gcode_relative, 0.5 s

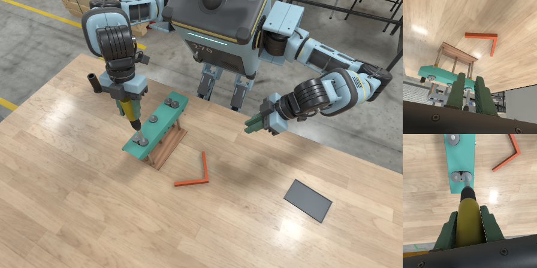R 618 -25 347, 22 4 -97, -17 99 1, 35. L 453 289 265, 23 -61 -76, 94 34 1, 17. Base. Camera 904 369 901, -47 -27 -84, -46 89 -2

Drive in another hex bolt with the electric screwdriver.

T1 G91 G1 X0.0 Y-0.1 Z-0.6 A0.0 B0.0 C0.0 S15.6
